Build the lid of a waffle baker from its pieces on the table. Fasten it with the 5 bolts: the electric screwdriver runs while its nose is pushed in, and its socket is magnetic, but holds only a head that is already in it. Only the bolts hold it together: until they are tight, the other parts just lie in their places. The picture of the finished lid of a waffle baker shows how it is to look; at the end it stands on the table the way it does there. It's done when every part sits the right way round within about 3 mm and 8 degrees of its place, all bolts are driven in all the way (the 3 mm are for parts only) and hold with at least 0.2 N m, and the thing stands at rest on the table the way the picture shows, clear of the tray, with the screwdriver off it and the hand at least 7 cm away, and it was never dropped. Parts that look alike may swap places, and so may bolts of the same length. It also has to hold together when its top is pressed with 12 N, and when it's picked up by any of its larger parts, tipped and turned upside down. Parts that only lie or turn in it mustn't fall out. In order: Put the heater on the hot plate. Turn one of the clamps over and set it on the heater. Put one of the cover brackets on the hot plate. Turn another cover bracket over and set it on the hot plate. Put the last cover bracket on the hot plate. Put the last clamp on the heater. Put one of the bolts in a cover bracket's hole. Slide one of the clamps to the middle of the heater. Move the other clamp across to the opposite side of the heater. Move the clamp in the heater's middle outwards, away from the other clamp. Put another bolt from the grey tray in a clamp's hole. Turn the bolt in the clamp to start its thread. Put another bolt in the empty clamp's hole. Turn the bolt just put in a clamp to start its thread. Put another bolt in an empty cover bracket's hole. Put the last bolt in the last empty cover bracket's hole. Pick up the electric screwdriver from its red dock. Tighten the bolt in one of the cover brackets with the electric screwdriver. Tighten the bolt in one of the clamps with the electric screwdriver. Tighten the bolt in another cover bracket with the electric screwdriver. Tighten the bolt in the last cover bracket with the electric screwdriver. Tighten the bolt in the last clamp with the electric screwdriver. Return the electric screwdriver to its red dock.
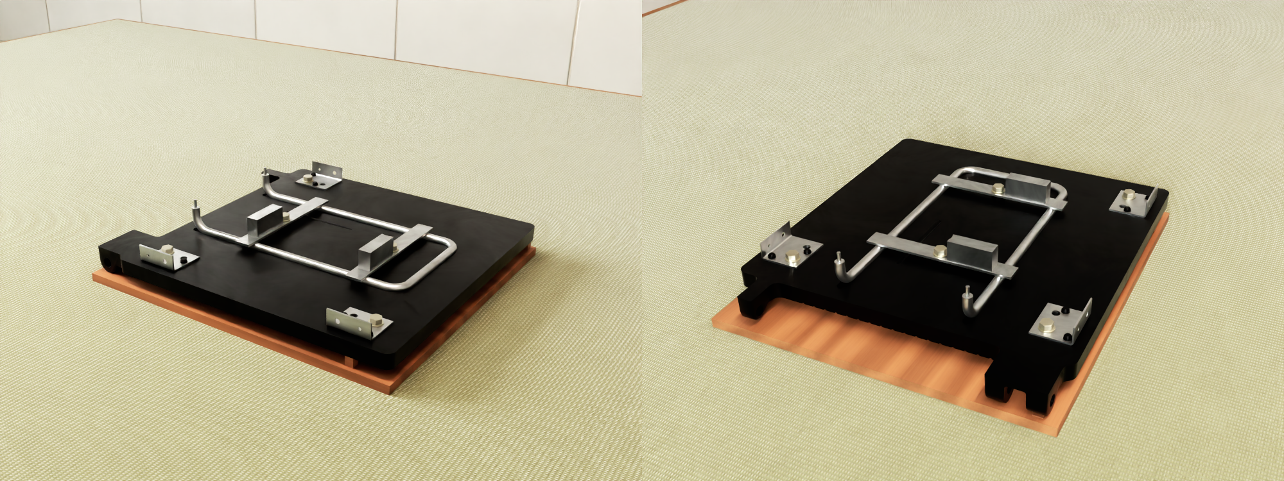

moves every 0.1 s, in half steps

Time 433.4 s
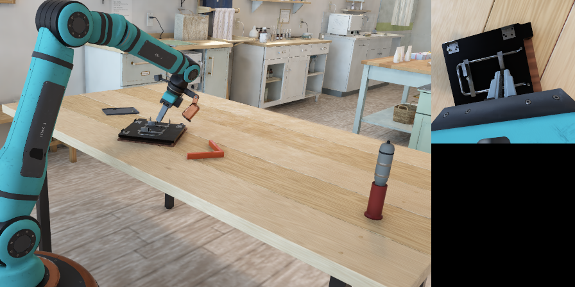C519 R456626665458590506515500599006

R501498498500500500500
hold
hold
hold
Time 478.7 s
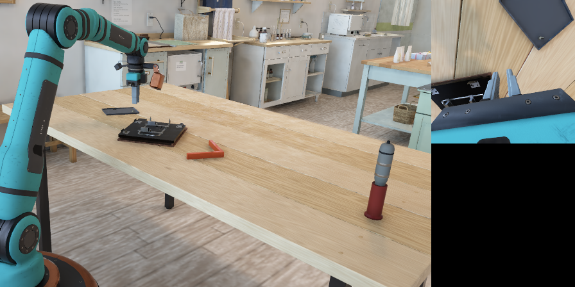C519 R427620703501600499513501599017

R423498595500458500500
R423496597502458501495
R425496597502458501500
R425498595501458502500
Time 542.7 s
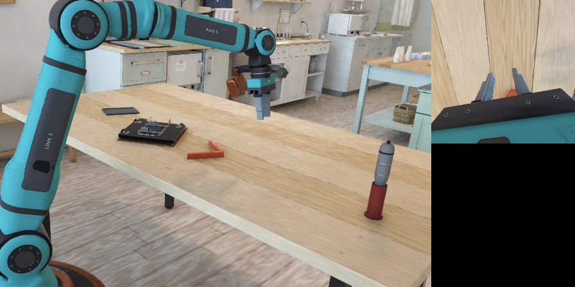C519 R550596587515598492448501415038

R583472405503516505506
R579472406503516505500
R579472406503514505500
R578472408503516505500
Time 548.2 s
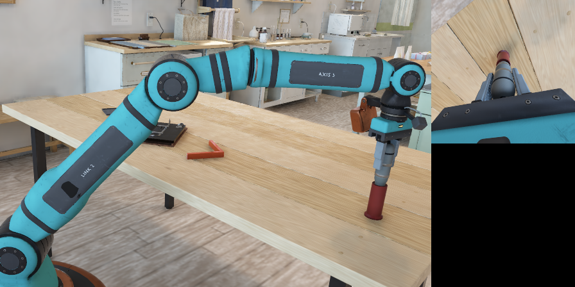C519 R618604513500600501416500445038

R500498500500500500490
R500498500501500498490
R498498499501500498490
hold
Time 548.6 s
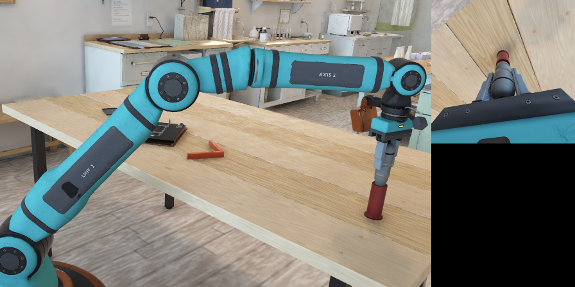C519 R618604513499600501416500445037

hold
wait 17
R500488500
R500468500
R500440500
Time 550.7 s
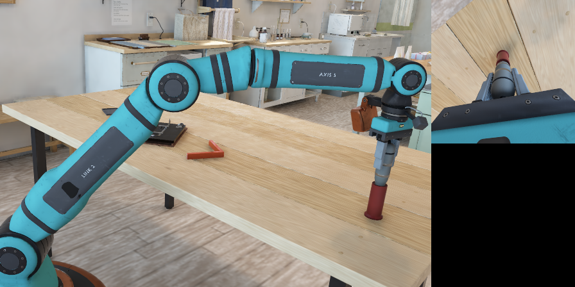C519 R619603513499600501416499445037

R498410501
R496390501
R495384503
R481400517
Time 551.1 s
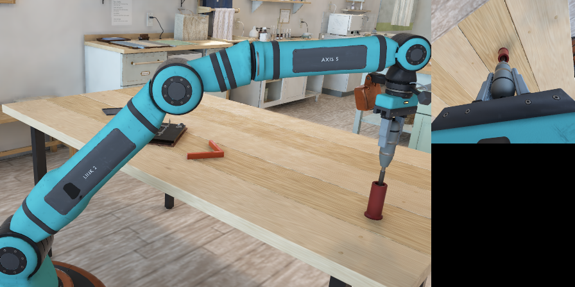C519 R619586513500600501416501445037

R453428547
R427456575
R412476591
R407488592
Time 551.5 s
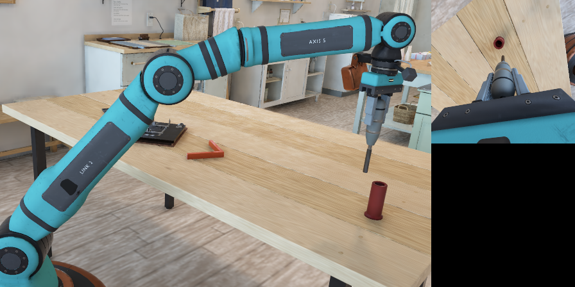C519 R611577522500600500416500445037

R408496590
R406500590
R406502590
R408502590500500500500
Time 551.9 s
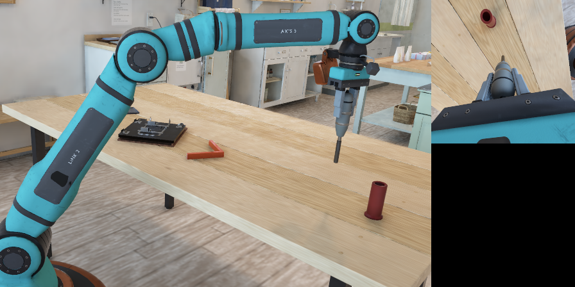C519 R593578540500600500416500445037

R412502591
R411502593
R413502594
R411500593
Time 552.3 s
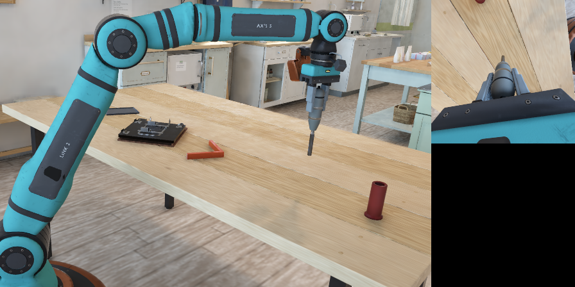C519 R578580557500600500416500445037

R413498594
R414498592
R414498590
R412498589
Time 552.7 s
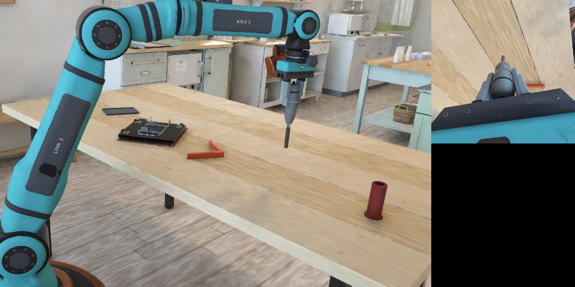C519 R563580573500600500416500445037

R410498591
R407500592
R405502592
R406504590
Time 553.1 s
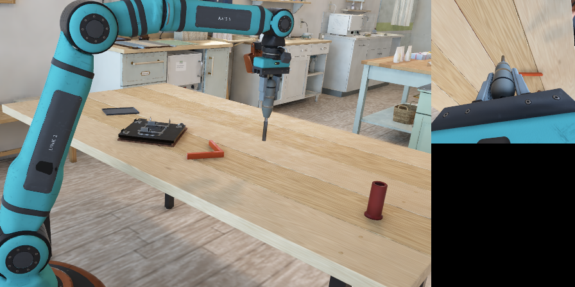C519 R548581589500600500416500445037

R408504590
R410504589
R410502589
R408500588
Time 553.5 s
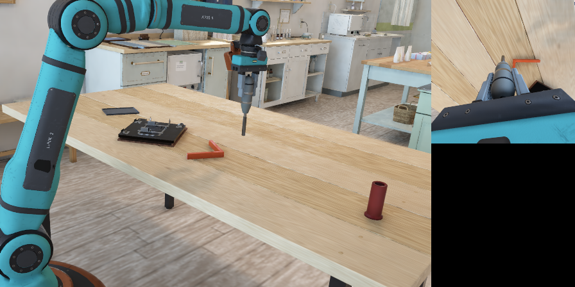C519 R532583605500600500416500445037

R407500592
R409500595
R410500597
R411498595
